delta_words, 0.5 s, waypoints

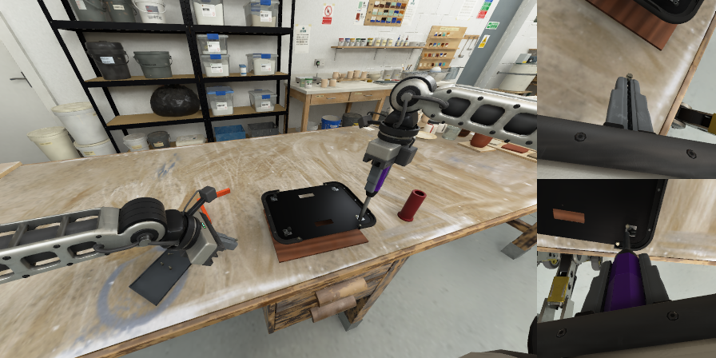R 265 275 369, -1 100 0, 82 0 58, 29. L -92 387 277, 51 78 36, 58 0 -82, 2. Base. Head -20 35. Camera 486, 0 57 82, 100 0 0

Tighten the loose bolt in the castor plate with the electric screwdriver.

R down 7 tipaway 0 close 28 L away 1 tipaway 0 close 1 B500500500 E500500
